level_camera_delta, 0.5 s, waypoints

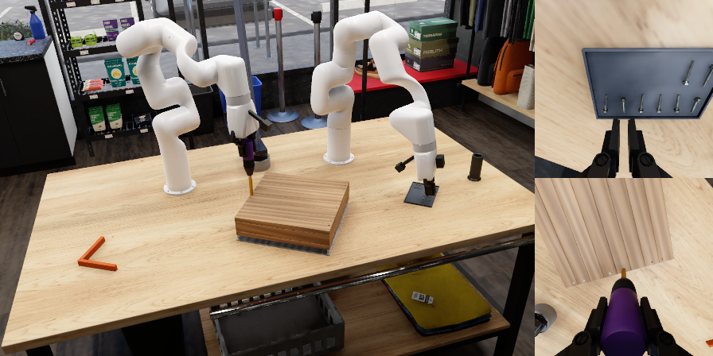R -106 672 1409, 9 99 -6, -58 0 -82, 36. L 508 890 1461, 19 98 -9, 45 0 90, 9. Camera 946, -3 49 87, 100 6 0

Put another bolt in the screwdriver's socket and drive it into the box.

R499506501500500500464 L500500500500500500501
